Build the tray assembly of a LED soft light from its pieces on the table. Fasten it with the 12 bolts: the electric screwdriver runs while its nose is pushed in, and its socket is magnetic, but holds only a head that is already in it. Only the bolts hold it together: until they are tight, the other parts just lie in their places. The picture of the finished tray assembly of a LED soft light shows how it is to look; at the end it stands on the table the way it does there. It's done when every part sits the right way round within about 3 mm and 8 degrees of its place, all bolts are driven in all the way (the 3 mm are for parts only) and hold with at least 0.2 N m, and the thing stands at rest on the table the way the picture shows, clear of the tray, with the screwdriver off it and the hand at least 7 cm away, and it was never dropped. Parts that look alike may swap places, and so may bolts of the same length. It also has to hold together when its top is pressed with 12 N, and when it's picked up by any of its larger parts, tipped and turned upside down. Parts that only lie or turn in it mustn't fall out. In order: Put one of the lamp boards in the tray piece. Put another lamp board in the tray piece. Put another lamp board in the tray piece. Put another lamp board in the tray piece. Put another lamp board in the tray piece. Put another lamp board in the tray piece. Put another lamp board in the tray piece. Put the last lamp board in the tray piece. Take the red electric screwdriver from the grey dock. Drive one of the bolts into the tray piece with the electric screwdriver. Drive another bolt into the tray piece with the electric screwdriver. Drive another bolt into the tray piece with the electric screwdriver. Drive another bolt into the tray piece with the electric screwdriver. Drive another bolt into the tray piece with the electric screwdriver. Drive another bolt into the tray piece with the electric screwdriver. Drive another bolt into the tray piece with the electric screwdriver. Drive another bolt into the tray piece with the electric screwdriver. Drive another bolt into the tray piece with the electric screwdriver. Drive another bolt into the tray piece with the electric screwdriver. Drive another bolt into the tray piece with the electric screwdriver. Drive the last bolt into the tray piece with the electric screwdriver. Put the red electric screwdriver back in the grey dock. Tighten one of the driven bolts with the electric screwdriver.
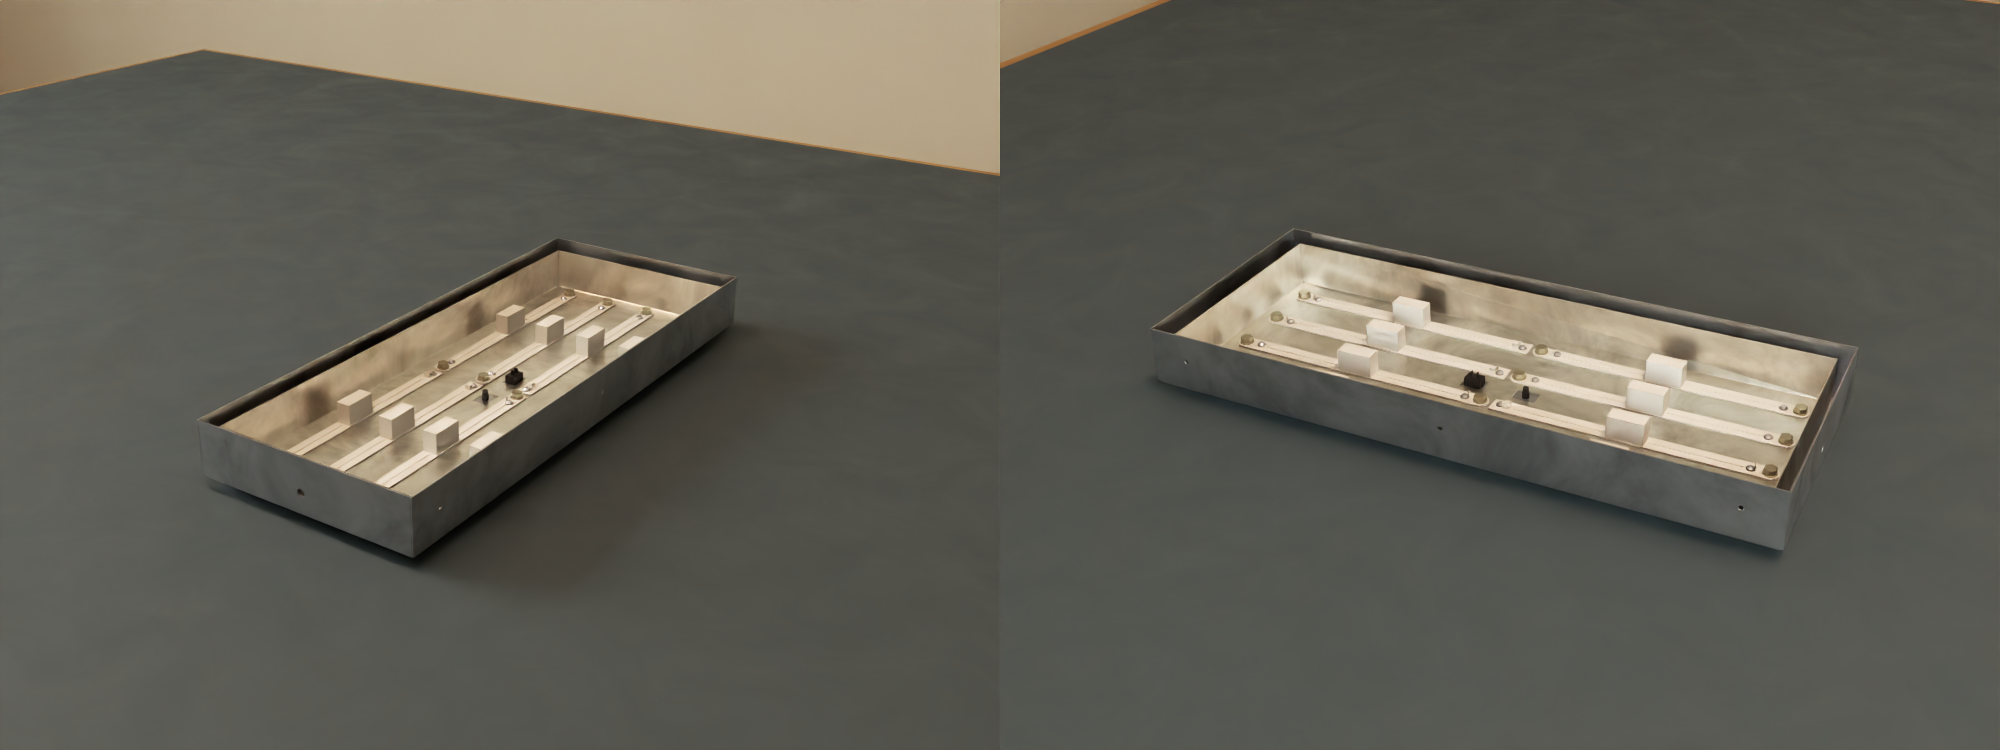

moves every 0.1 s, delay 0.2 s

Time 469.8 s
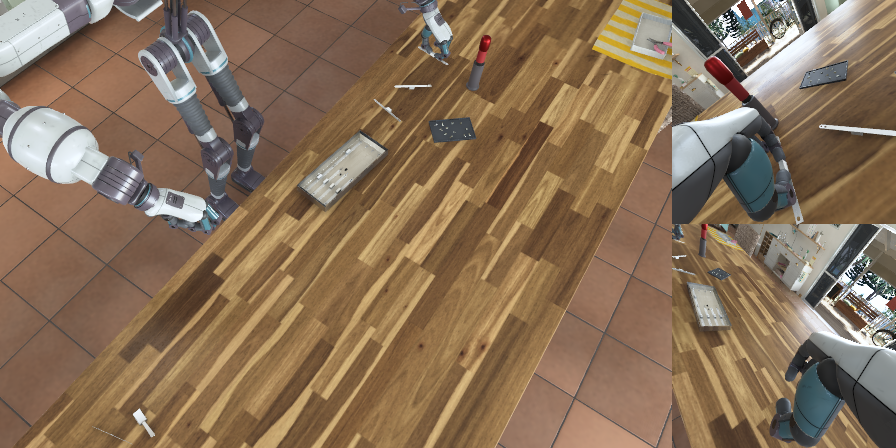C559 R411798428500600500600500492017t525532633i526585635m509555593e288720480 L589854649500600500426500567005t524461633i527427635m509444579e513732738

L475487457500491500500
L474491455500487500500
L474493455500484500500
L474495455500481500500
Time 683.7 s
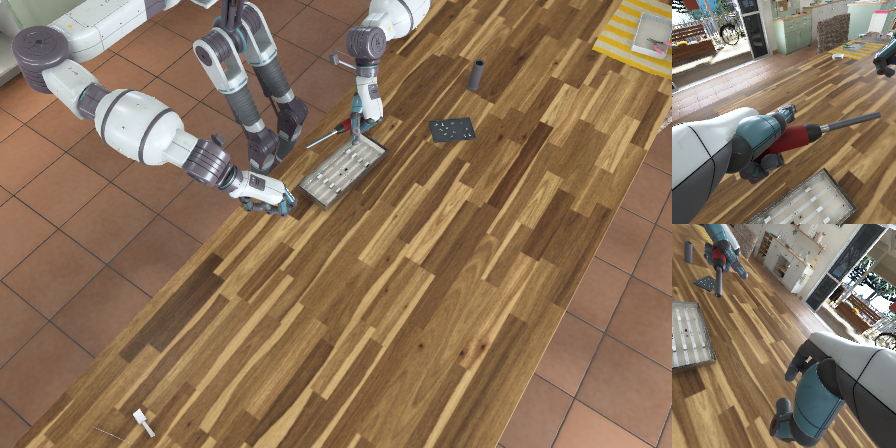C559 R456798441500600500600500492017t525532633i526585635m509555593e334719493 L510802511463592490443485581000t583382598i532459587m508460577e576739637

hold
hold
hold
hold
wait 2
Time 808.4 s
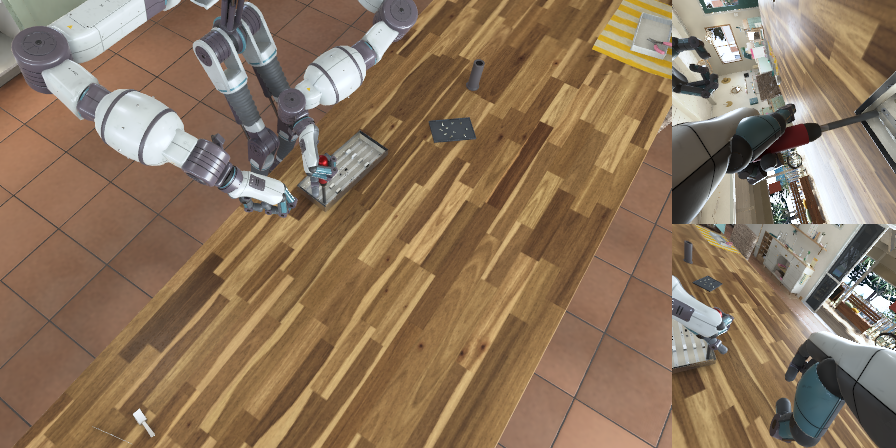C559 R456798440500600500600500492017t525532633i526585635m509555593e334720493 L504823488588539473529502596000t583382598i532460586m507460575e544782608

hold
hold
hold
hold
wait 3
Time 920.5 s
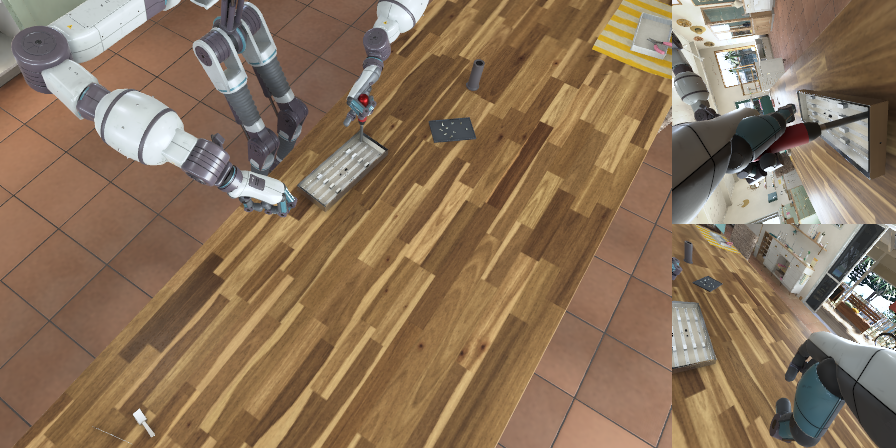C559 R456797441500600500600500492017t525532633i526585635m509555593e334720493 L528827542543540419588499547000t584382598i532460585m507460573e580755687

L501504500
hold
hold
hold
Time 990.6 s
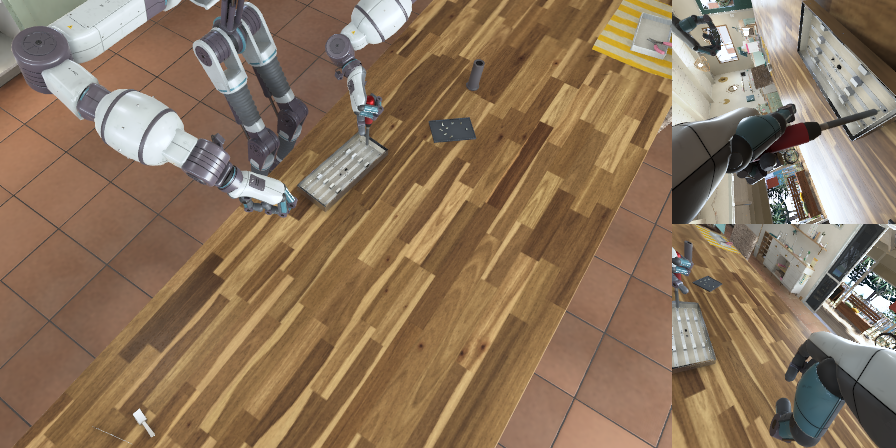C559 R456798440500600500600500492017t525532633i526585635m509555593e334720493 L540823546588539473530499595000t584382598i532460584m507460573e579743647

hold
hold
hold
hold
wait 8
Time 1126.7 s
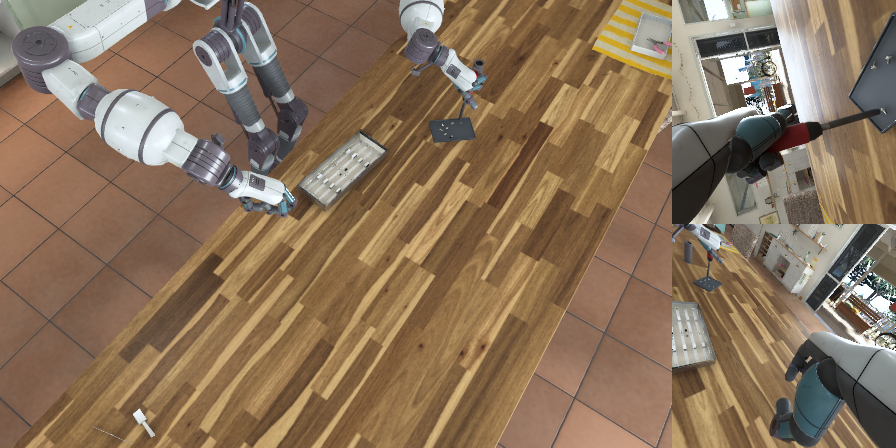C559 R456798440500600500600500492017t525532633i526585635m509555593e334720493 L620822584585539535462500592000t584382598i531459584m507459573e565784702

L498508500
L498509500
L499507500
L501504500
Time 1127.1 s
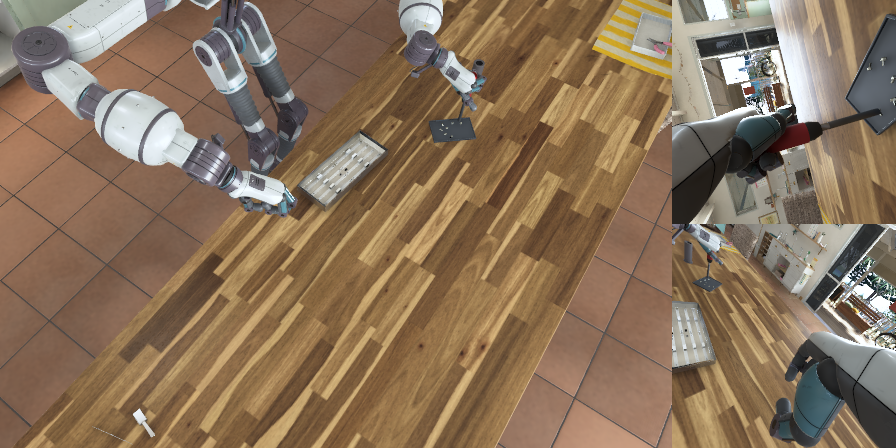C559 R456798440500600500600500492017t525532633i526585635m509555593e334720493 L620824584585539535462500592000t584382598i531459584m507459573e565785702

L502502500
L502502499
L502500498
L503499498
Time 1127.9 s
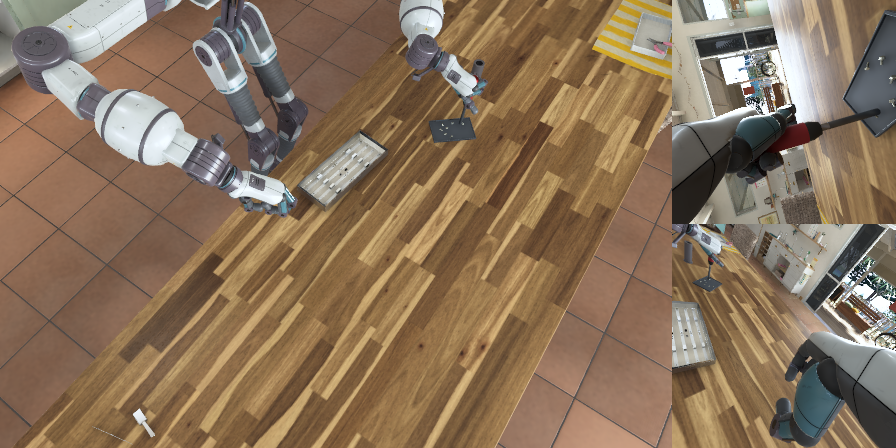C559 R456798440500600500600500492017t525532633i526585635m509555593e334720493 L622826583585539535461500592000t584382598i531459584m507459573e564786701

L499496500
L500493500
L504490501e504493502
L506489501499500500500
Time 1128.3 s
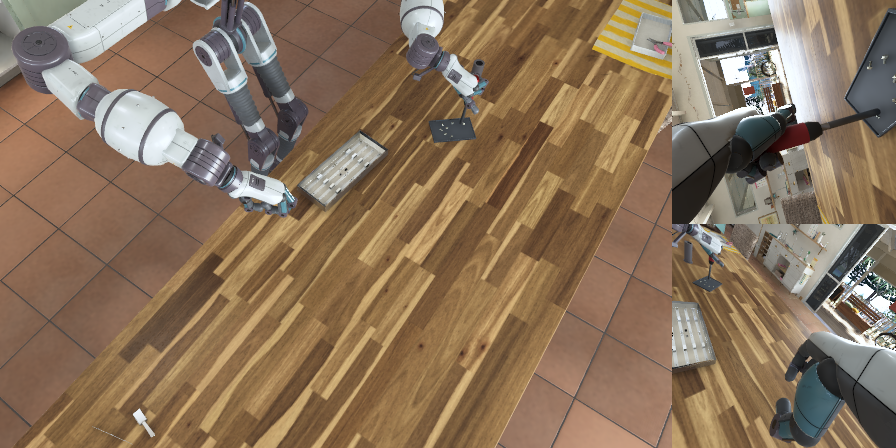C559 R456798440500600500600500492017t525532633i526585635m509555593e334720493 L622825583585539535462500592000t584382598i531459584m507459573e565786701

L505491500
L502495500
L501497500
hold
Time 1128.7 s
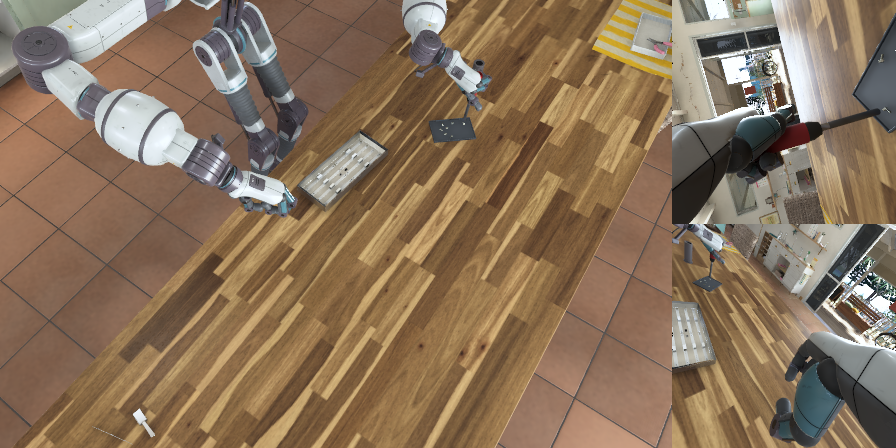C559 R456798440500600500600500492017t525532633i526585635m509555593e334720493 L624822583585539535462501592000t584382598i531459584m507459573e566784701

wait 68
L500499499500500501500
L504498497501502503500
L508496494502506506500
L518499486505512512500
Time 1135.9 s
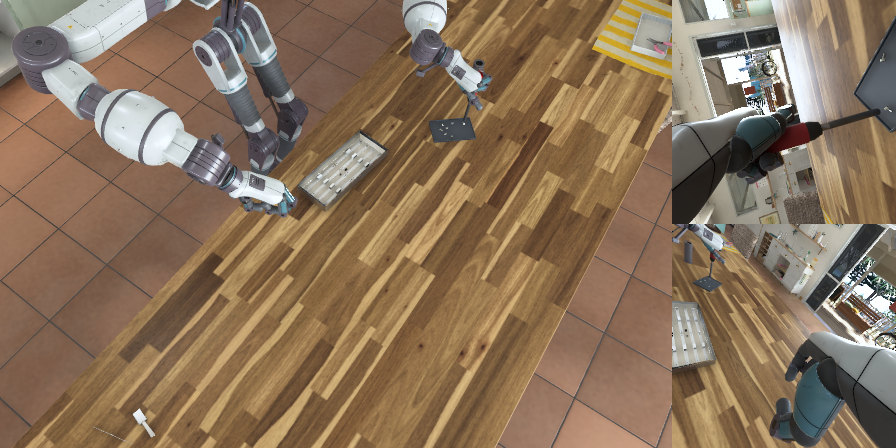C559 R456798440500600500600500492017t525532633i526585635m509555593e334720493 L624822583585540535462500592000t584382598i531459584m507459573e566784701

L526504476508518518500e516471494
L528509468511522520500
L524512463513523521500
L517516459514524521500
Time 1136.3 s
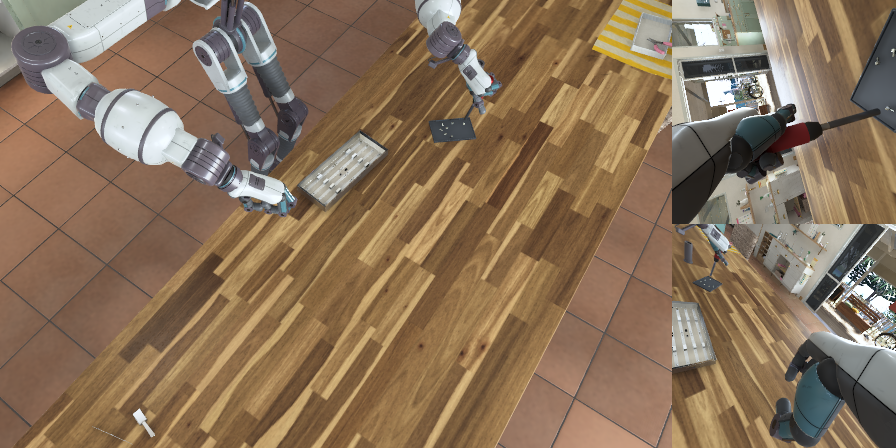C559 R456797441500600500600500492017t525532633i526585635m509555593e333720493 L632823575583551524481486597000t584382598i531459584m507459573e570777700

L512517457515524519500
L505520457517523517500
L498523457519523516500
L490526458520523514500
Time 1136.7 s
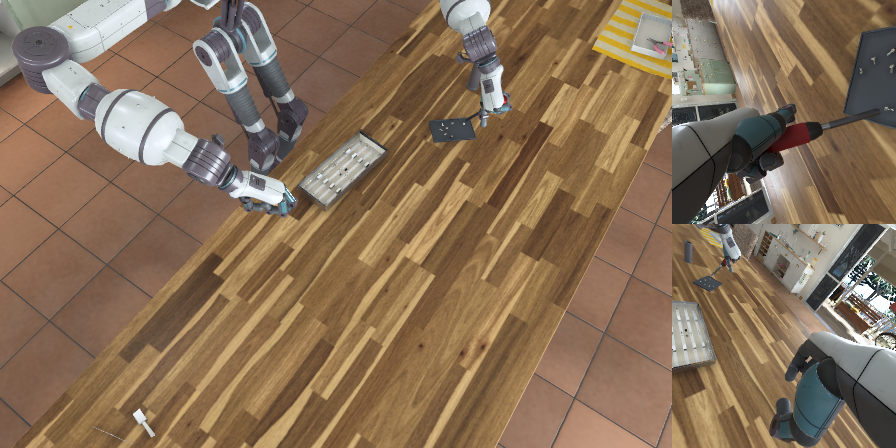C559 R457798440500600500600500492017t525532633i526585635m509555593e334720493 L639831558573567511519464591000t584382598i531459584m507459573e577765685

L484530461521523512500
L481532467520521510500
L481531474517517507500
L488522486511510504500
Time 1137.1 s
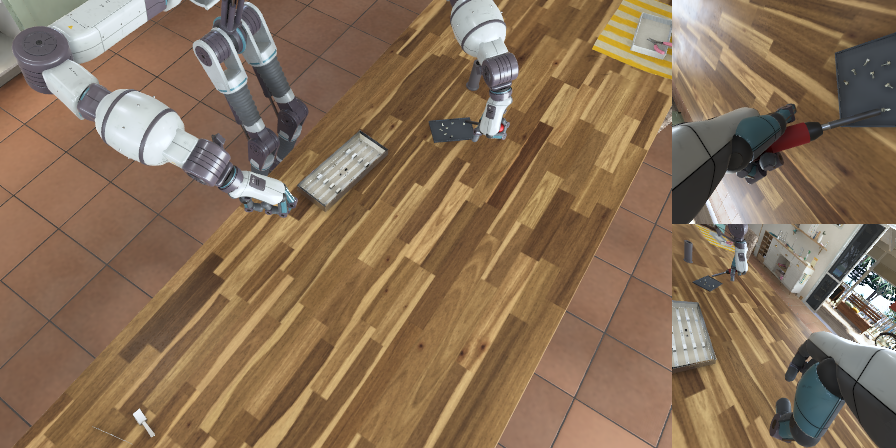C559 R457798440500600500600500492017t525532633i526585635m509555593e334720493 L635844541564576510554447565000t584382598i531459584m507459573e576762655

L495511496505504502500
L500503501
hold
L500500501
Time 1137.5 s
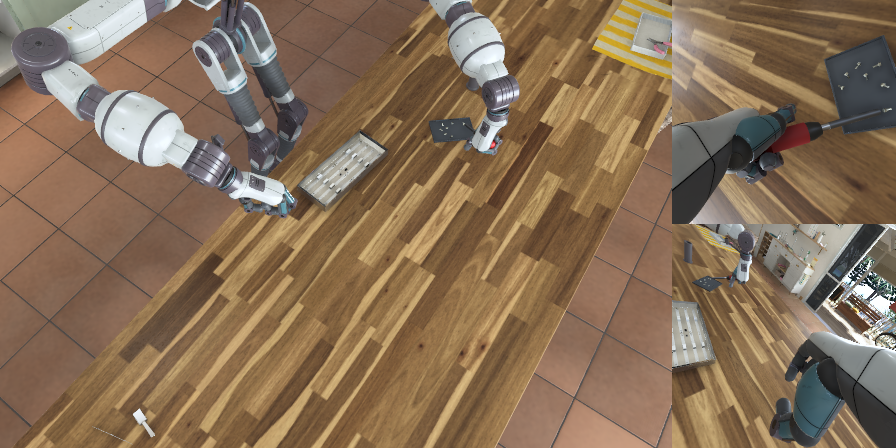C559 R456798440500600500600500492017t525532633i526585635m509555593e334720493 L631852536561578511564442550000t584382598i531459584m507459573e570765637

hold
hold
hold
hold
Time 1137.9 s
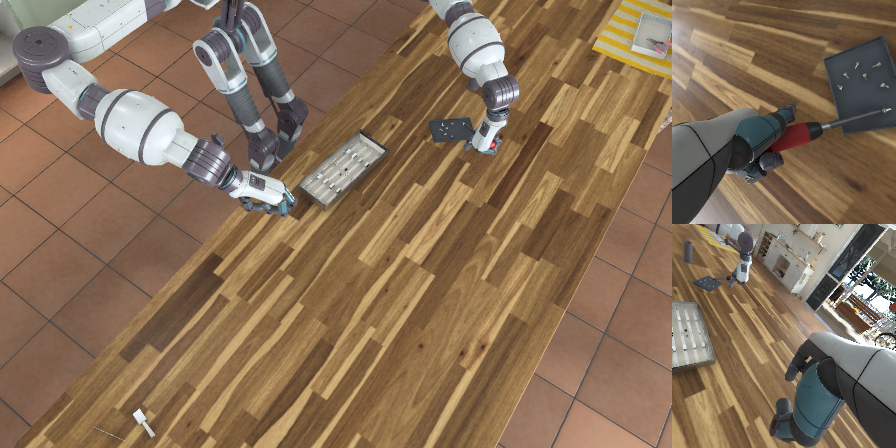C559 R456798440500600500600500492017t525532633i526585635m509555593e334720493 L631852536561578511564442551000t584382598i531459584m507459573e569765636

L500499501501500500500
hold
hold
hold
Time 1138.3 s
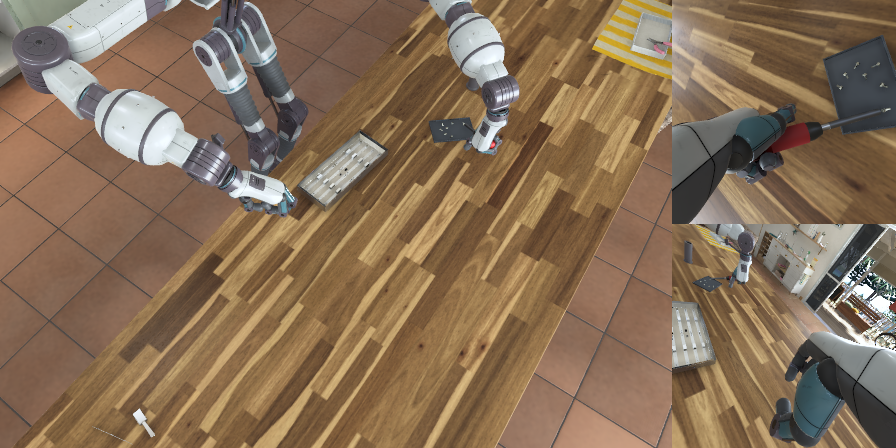C559 R456797441500600500600500492017t525532633i526585635m509555593e334720493 L631852537562578512564442550000t584382598i531459584m507459573e569765636

hold
L499499500
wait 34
L500500501
L500502502
L500504503
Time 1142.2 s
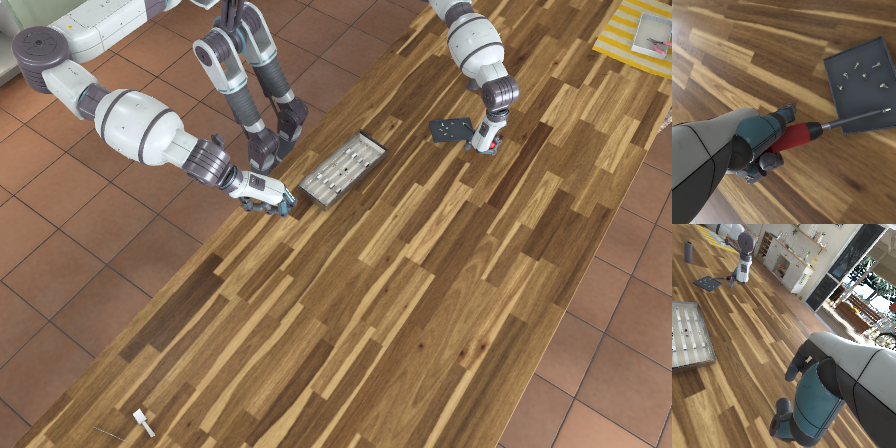C559 R456798440500600500600500492017t525532633i526585635m509555593e334720493 L631852536562578512564442550000t584382598i531459584m507459573e569765636

L500504503
L499502503
L499500503
L499500503
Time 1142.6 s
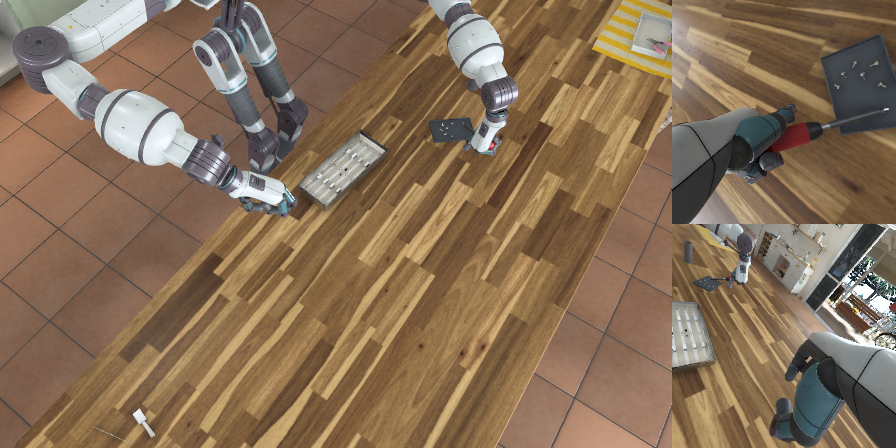C559 R456798440500600500600500492017t525532633i526585635m509555593e334720493 L631854538562578512564442550000t584382598i531459584m507459573e569766637

L499500503
L498501503
L499501503
L499501504
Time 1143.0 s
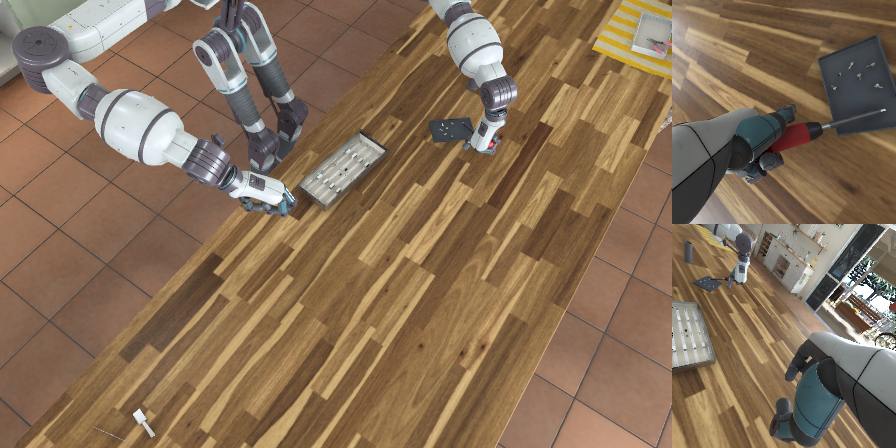C559 R456798440500600500600500492017t525532633i526585635m509555593e333720493 L630854539562578512564442550000t584382598i531459584m507459573e570766638

L499500505e503497506
L499499506
L499499506
L499499505
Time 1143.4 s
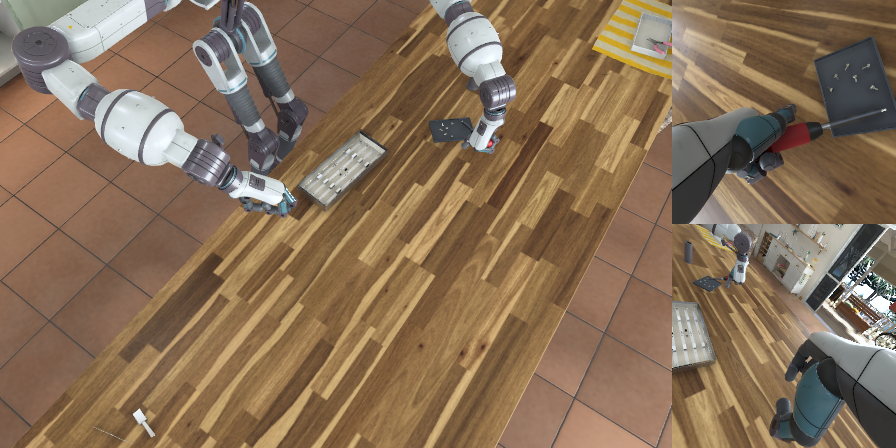C559 R456798440500600500600500492017t525532633i526585635m509555593e334720493 L630855541562578512564441550000t584382598i531459584m507459573e570766640

L498499505
L498499504
L499499503
L500499502
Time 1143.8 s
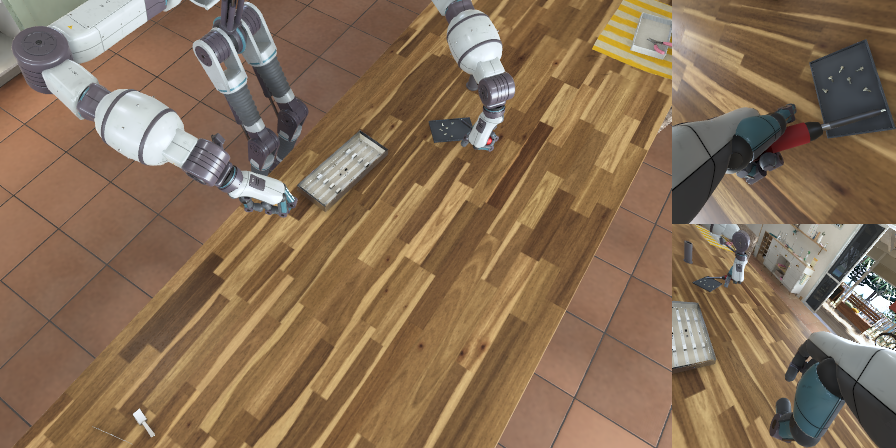C559 R457798440500600500600500492017t525532633i526585635m509555593e333720493 L629855543562578512564442550000t584382598i531459584m507459573e572766643

L500499502
hold
L500499501
L500498501
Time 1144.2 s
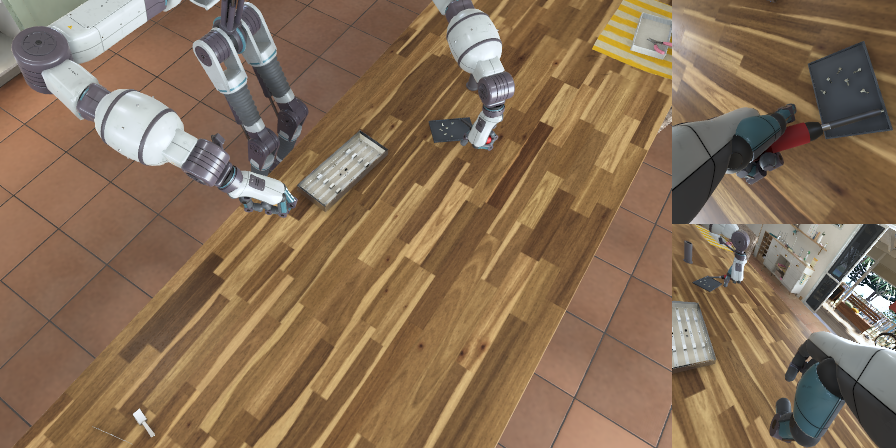C559 R456798440500600500600500492017t525532633i526585635m509555593e333720493 L629855543561578512564442550000t584382598i531459584m507459573e572766644

L500497501
L500496500
L499496499
L500494497
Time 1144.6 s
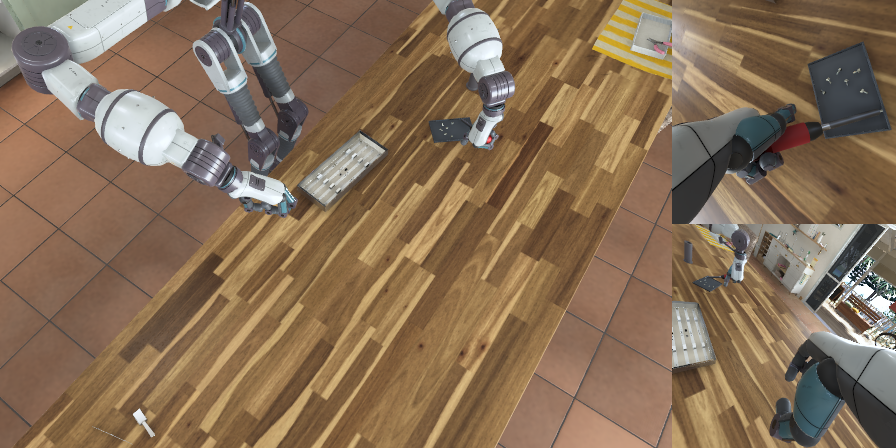C559 R456798440500600500600500492017t525532633i526585635m509555593e334720493 L629854544561578512564442550000t584382598i531459584m507459573e572765645

L500493496
L500490495
L500490495
L501491495
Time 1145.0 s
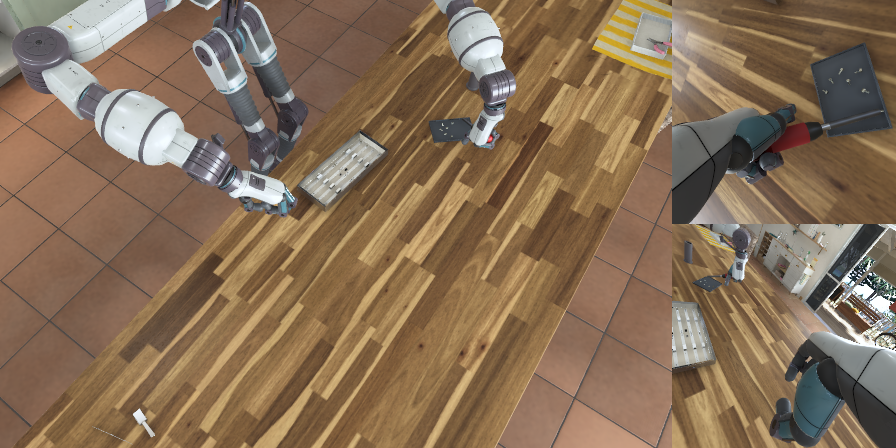C559 R457797440500600500600500492017t525532633i526585635m509555593e334720493 L630852542562578512564442550000t584382598i531459584m507459573e572765644

L501494496
hold
hold
hold
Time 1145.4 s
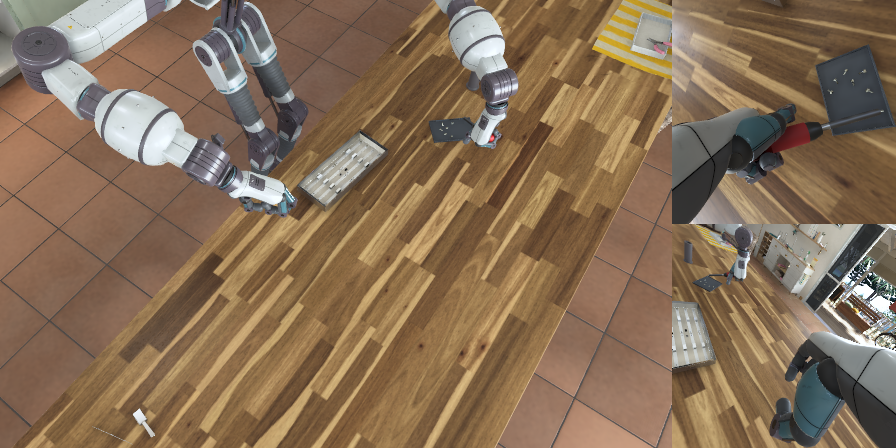C559 R456798440500600500600500492017t525532633i526585635m509555593e333720493 L630849541562578512564442550000t584382598i531459584m507459573e572763642

hold
hold
hold
hold
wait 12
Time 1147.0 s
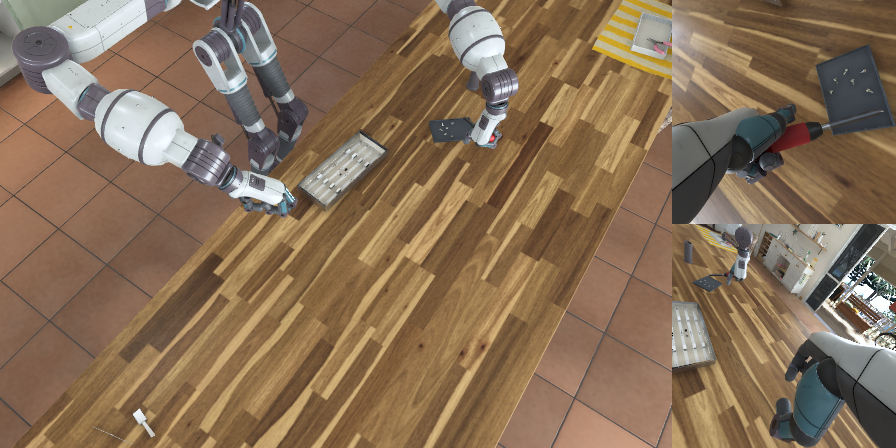C559 R456798440500600500600500492017t525532633i526585635m509555593e333720493 L630849541562578512564442550000t584382598i531459584m507459573e572763642

hold
hold
hold
hold
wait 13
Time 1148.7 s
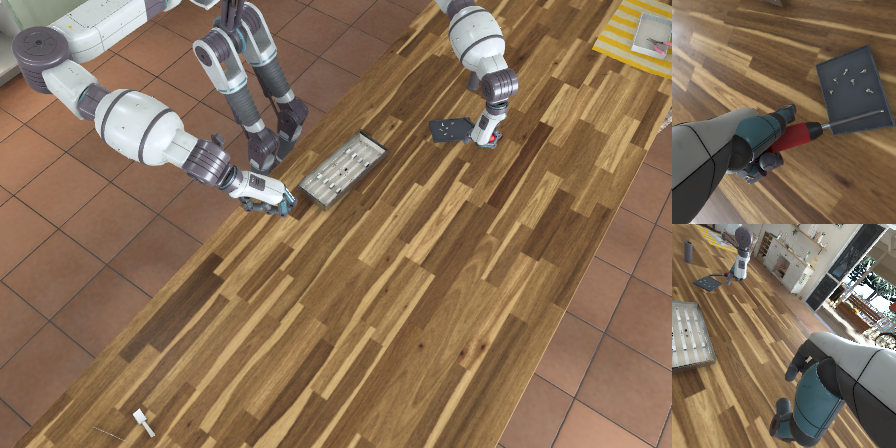C559 R456798440500600500600500492017t525532633i526585635m509555593e333720493 L630849541562578512564442550000t584382598i531459584m507459573e572763642

hold
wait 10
L499497500
L498491499
L493484497
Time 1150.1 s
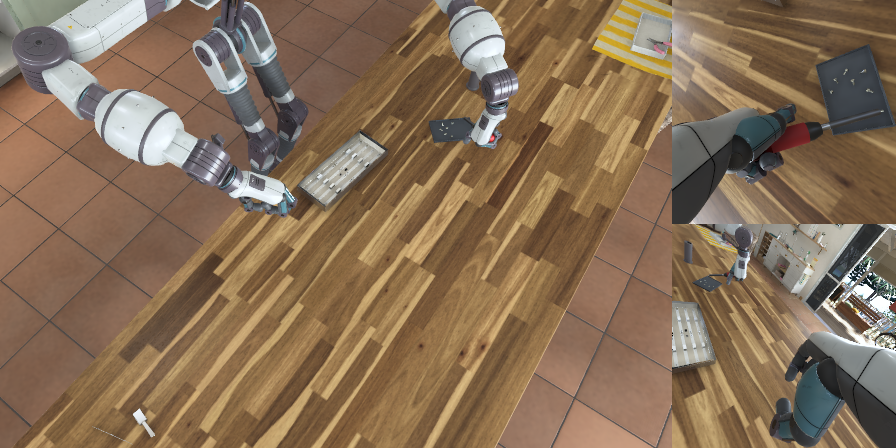C559 R456798440500600500600500492017t525532633i526585635m509555593e333720493 L630849541562578512564442550000t584382598i531459584m507459573e572763642

L482476493498499500500
L470471489496499500500e508488514
L461469486494498499500
L456470486491497499500
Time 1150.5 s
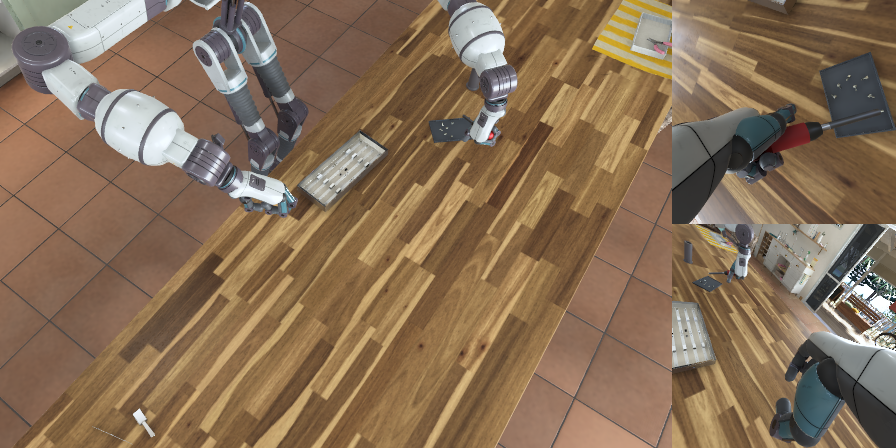C559 R457798440500600500600500492017t525532633i526585635m509555593e333720493 L627843539562578511563442551000t584382598i531459584m507459573e574761644

L453471488488496498500
L453471491485495497500
L452471493484495496500e505500528
L452473495483495496500
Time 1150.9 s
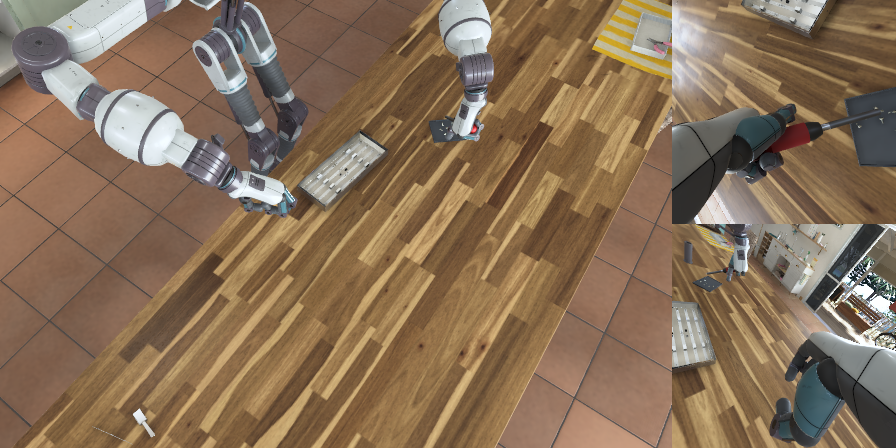C559 R456798440500600500600500492017t525532633i526585635m509555593e333720493 L609831533564576504559447561000t584382598i531459584m507459573e577758653

L452477497483495496500
L450483499484495495500
L448483499484496494500
L446484499484496494500
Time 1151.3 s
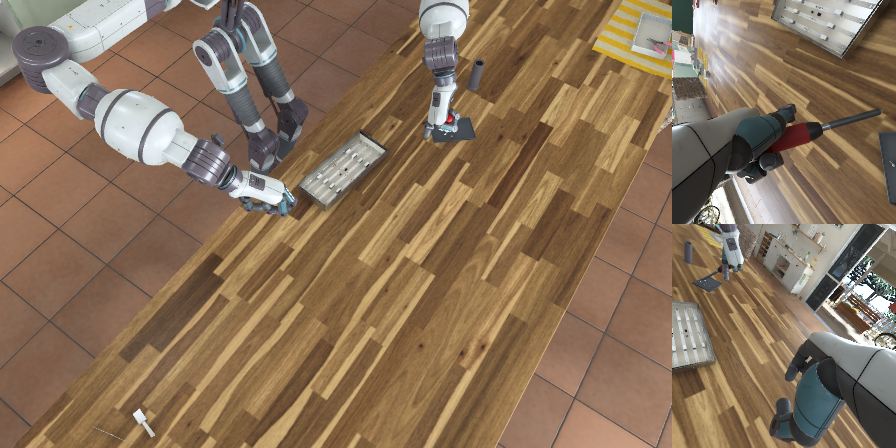C559 R456797441500600500600500492017t525532633i526585635m509555593e333720493 L590820530570571492550460577000t584382598i531459584m507459573e578760664

L446484499484495493500
L445485498484495492500
L444488499484495492500e484533493
L443491500485495492500
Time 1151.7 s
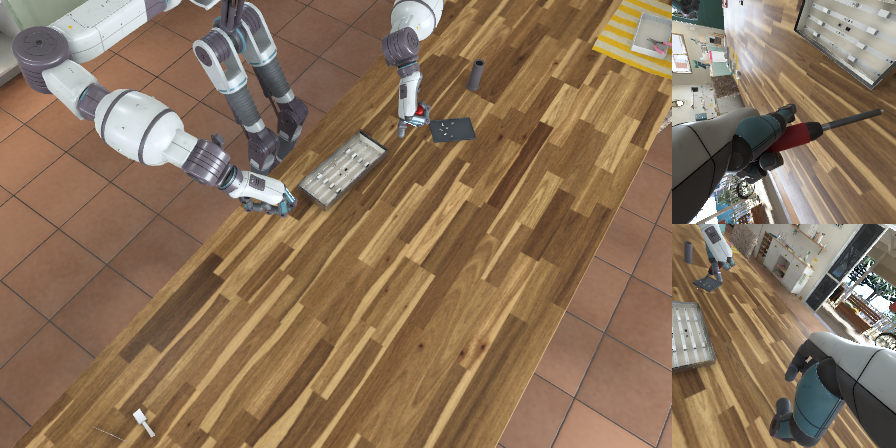C559 R456798441500600500600500492017t525532633i526585635m509555593e333720493 L568813529577561481542475587000t584382598i531459584m507459573e575771668

L442495499486496492500
L441500497487496492500
L442503494490496493500e472535471
L446508491493497495500
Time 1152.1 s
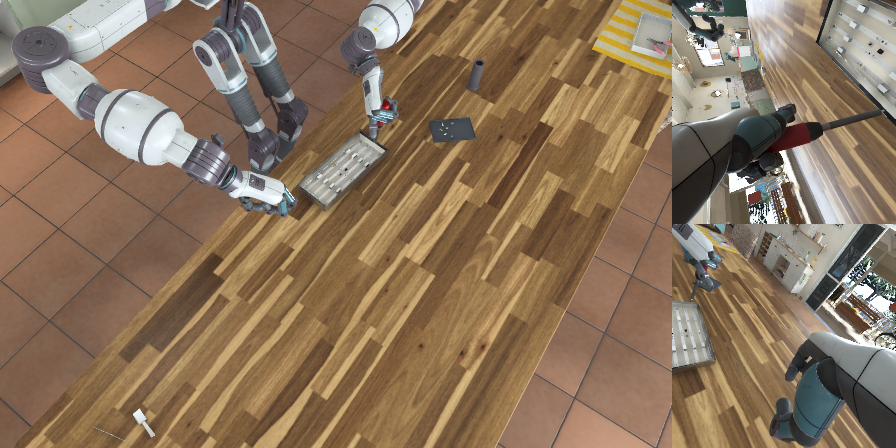C559 R456798440500600500600500492017t525532633i526585635m509555593e334720493 L545808528584548474534491594000t584382598i531459584m507459573e567786663

L454514487496499497500
L464522488498499498500
L480525492e485515490
L493525497
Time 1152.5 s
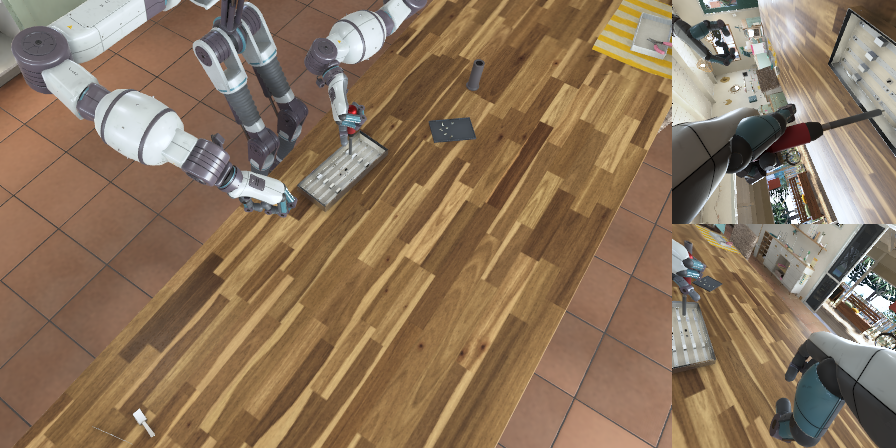C559 R456798440500600500600500492017t525532633i526585635m509555593e334720493 L523811525588539473529500596000t584382598i531459584m507459573e555799651

L500519500
L500511501500501501500
L500504501
hold
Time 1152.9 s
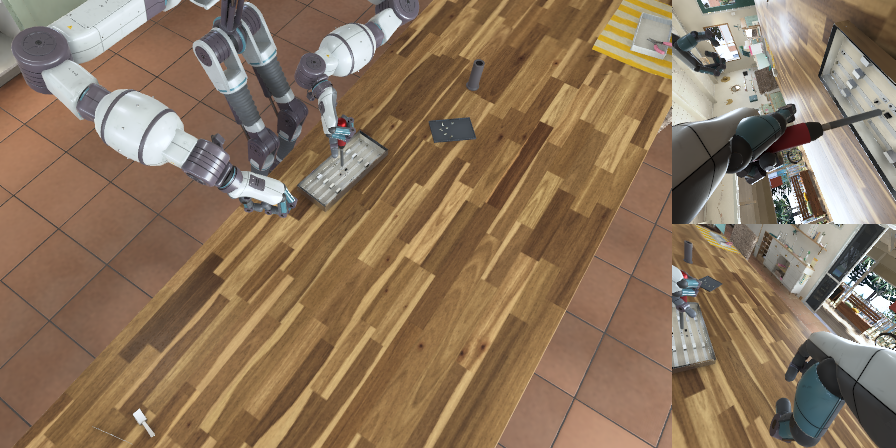C559 R456798440500600500600500492017t525532633i526585635m509555593e334720493 L518821523589537473528500596000t584382598i531459584m507459573e549804649

L500500500
hold
hold
hold
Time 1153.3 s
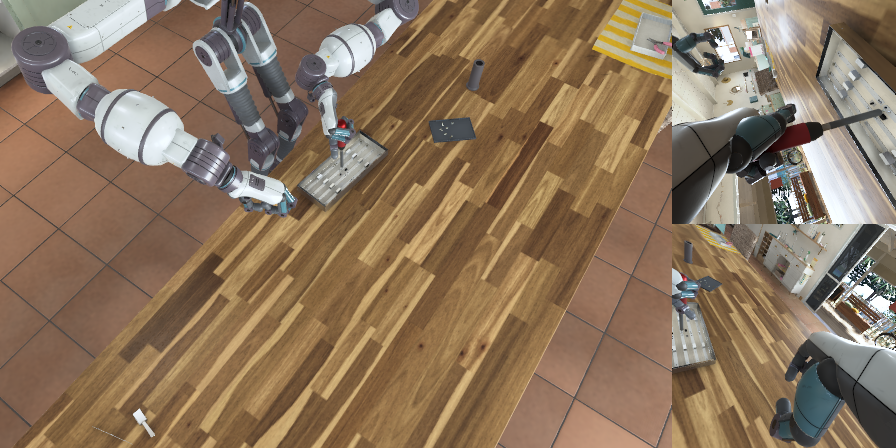C559 R456798440500600500600500492017t525532633i526585635m509555593e333720493 L518822523589537473529501596000t584382598i531459584m507459573e549805650

hold
hold
hold
hold
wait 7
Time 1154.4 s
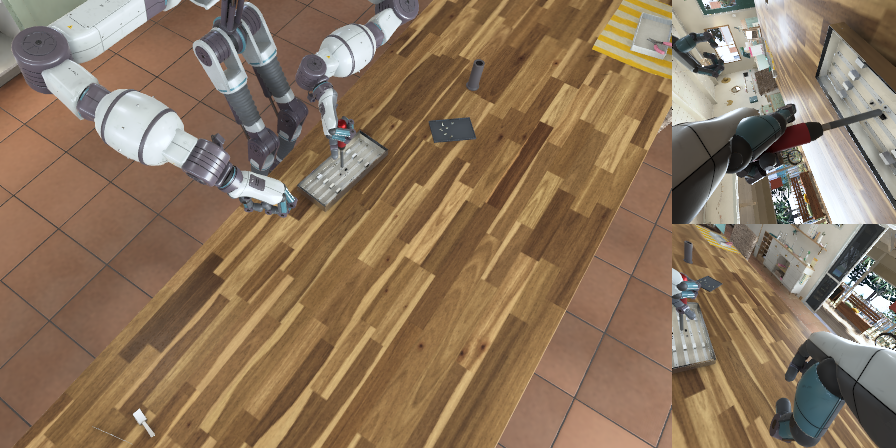C559 R456798440500600500600500492017t525532633i526585635m509555593e334720493 L518822523589537473529501596000t584382598i531459584m507459573e549805650

hold
hold
hold
hold
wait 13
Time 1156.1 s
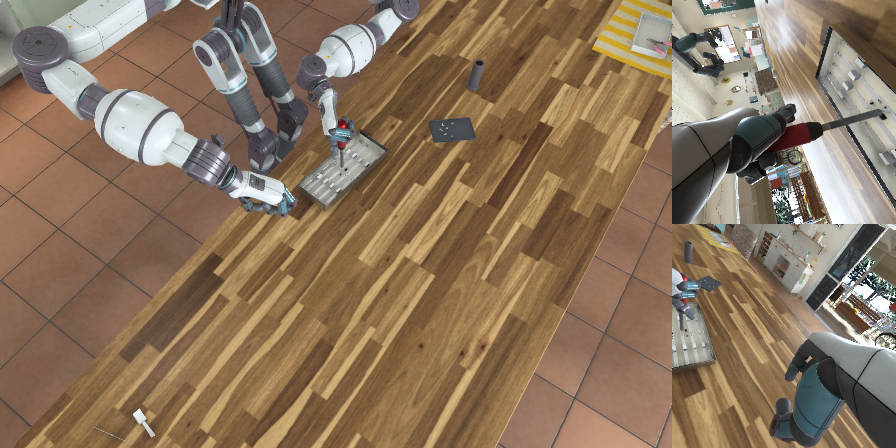C559 R456798440500600500600500492017t525532633i526585635m509555593e334720493 L518822523589537473529501596000t584382598i531459584m507459573e549805650

hold
hold
hold
hold
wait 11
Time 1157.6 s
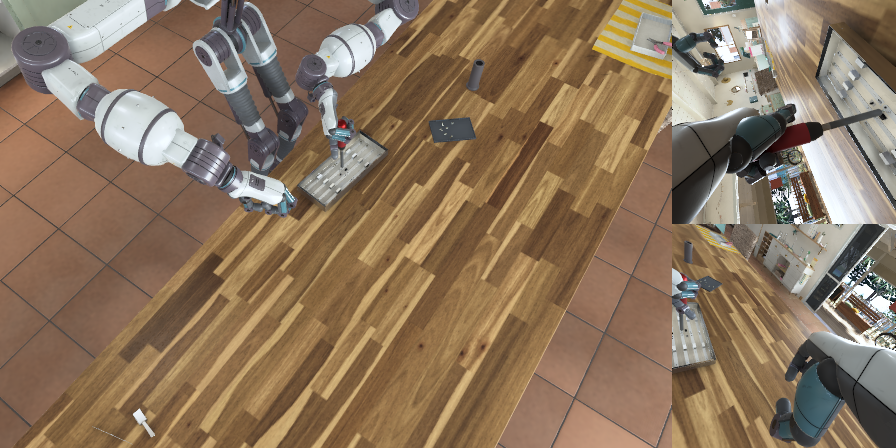C559 R456798440500600500600500492017t525532633i526585635m509555593e334720493 L518822523589537473529501596000t584382598i531459584m507459573e549805650

hold
hold
hold
hold
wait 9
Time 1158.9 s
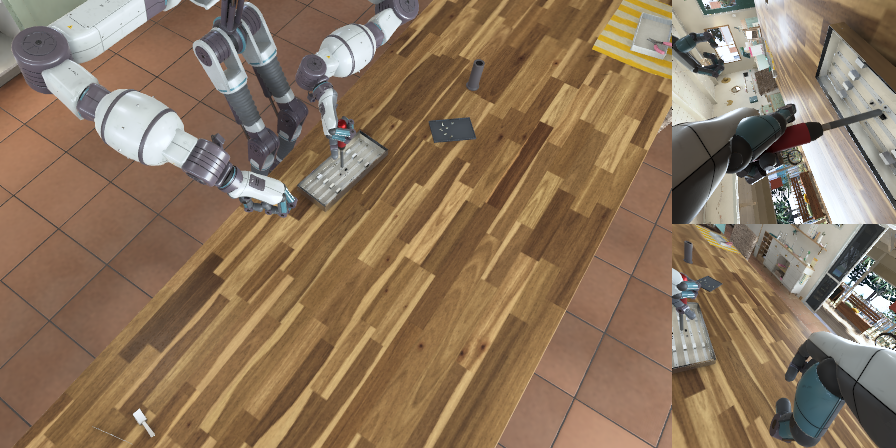C559 R456798440500600500600500492017t525532633i526585635m509555593e334720493 L518822523589537473529501596000t584382598i531459584m507459573e549805650

hold
hold
hold
hold
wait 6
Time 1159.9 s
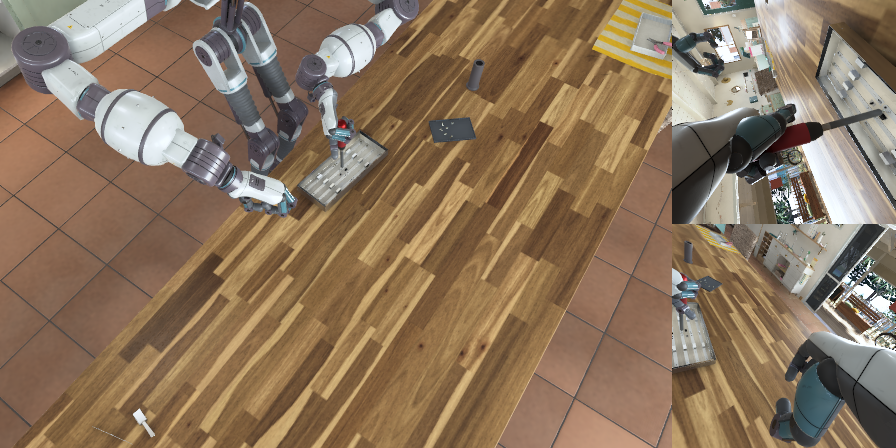C559 R456798440500600500600500492017t525532633i526585635m509555593e334720493 L518822523589537473529501596000t584382598i531459584m507459573e549805650

hold
hold
hold
hold
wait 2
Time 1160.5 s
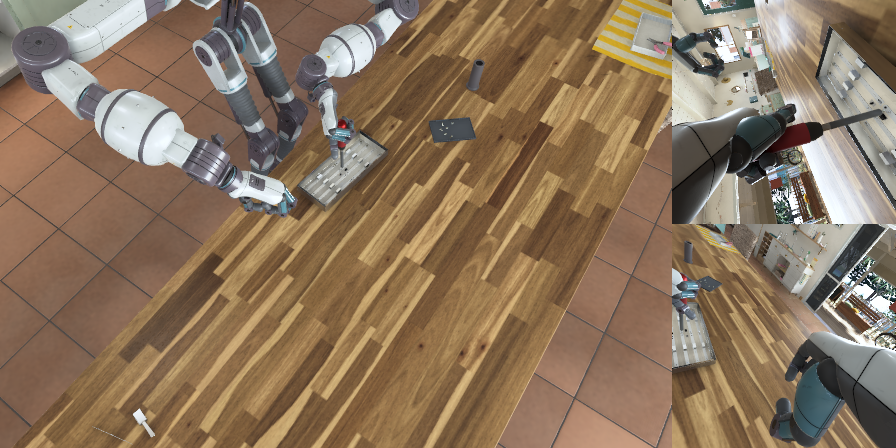C559 R456798440500600500600500492017t525532633i526585635m509555593e334720493 L518822523589537473529501596000t584382598i531459584m507459573e549805650

hold
hold
hold
hold
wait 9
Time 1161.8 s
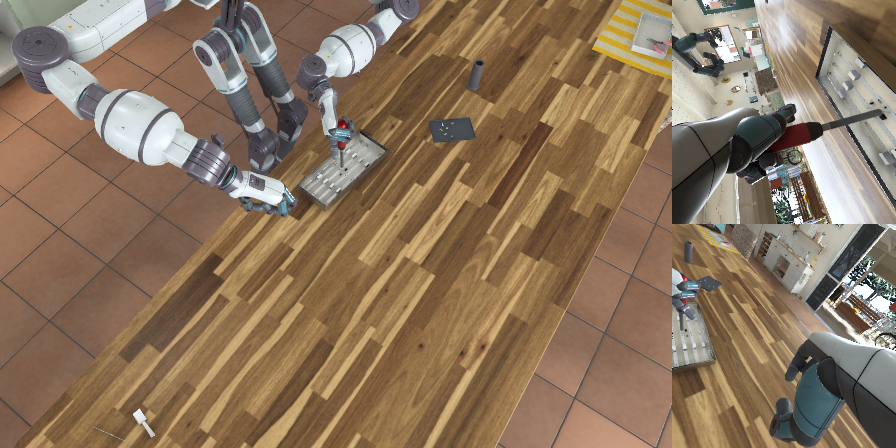C559 R456798440500600500600500492017t525532633i526585635m509555593e334720493 L518822523589537473529501596000t584382598i531459584m507459573e549805650

hold
hold
hold
hold
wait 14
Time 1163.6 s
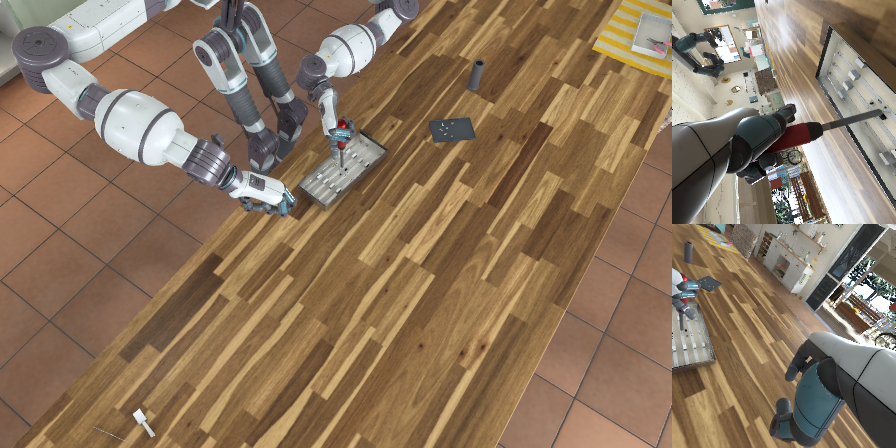C559 R456798440500600500600500492017t525532633i526585635m509555593e334720493 L518822523589537473529501596000t584382598i531459584m507459573e549805650

hold
hold
hold
hold
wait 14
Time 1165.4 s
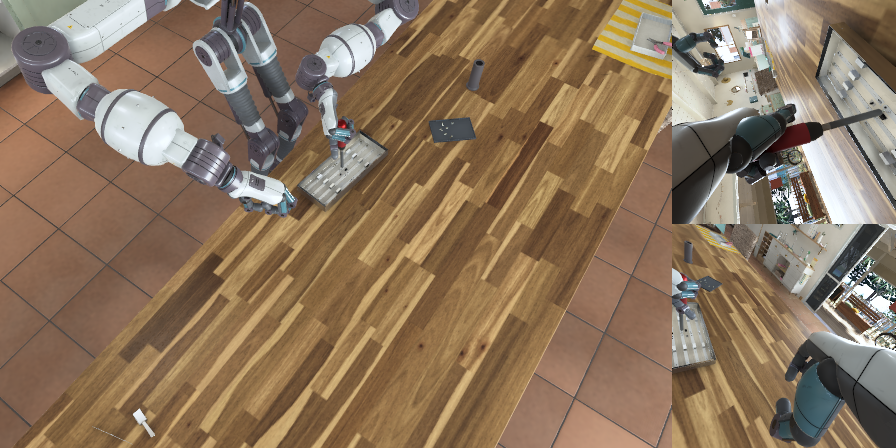C559 R456798440500600500600500492017t525532633i526585635m509555593e334720493 L518822523589537473529501596000t584382598i531459584m507459573e549805650

hold
L499499500
L498499499
L497500498
L497500498
L497501499
L498501499
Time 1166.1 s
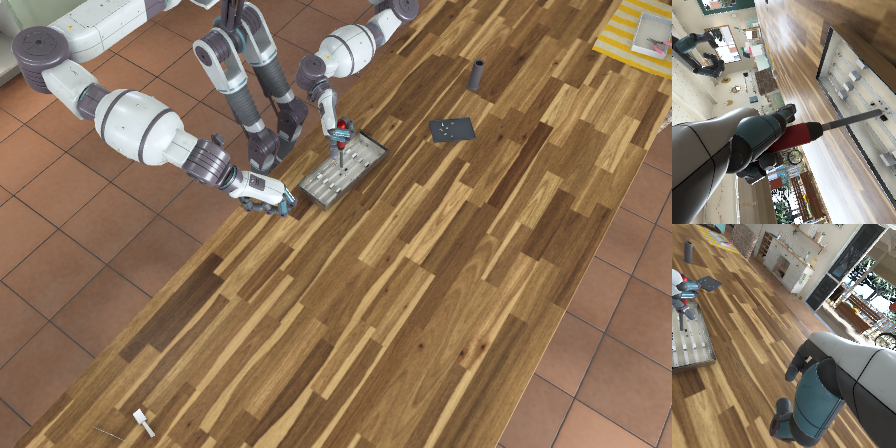C559 R456798440500600500600500492017t525532633i526585635m509555593e334720493 L518822522589537473529501596000t584382598i531459584m507459573e549805649

L499502499
L500502500
L500502501
L499502501
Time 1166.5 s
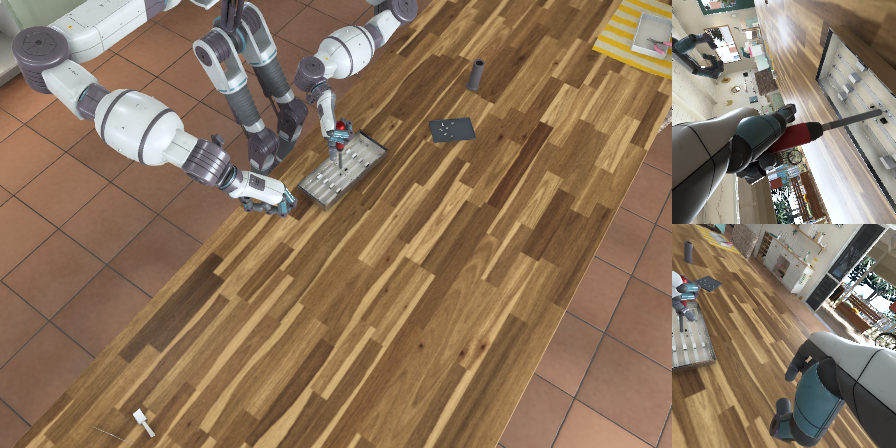C559 R456798440500600500600500492017t525532633i526585635m509555593e334720493 L517823522589537473529501596000t584382598i531459584m507459573e548805649

L499502500
L500500500
hold
hold
